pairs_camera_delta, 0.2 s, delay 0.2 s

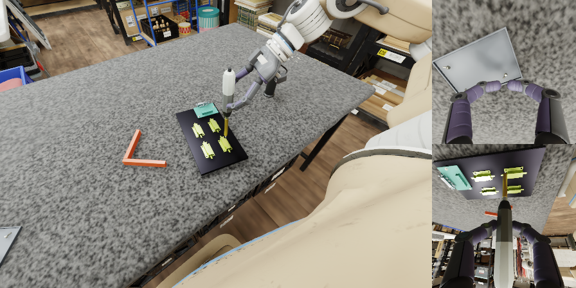R 34 -115 476, -65 58 49, 25 77 -59, 20, tips 0 -18 145, 0 19 146. L -556 285 362, -1 61 79, -28 76 -59, 9, tips 0 13 130, 0 -12 130. Base. Head -37 52. Camera 487, 0 -61 -79

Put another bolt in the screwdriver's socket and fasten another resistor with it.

R: position x=+0 y=+3 z=+2 grip=-15 thumb thumb_x=+0 thumb_y=+33 thumb_z=-18 index index_x=+0 index_y=-45 index_z=-30 | L: position x=+0 y=+0 z=+0 thumb thumb_x=+0 thumb_y=+0 thumb_z=+0 index index_x=+0 index_y=+0 index_z=+0 | base forward=+0 left=+0 turn_left=+0.0
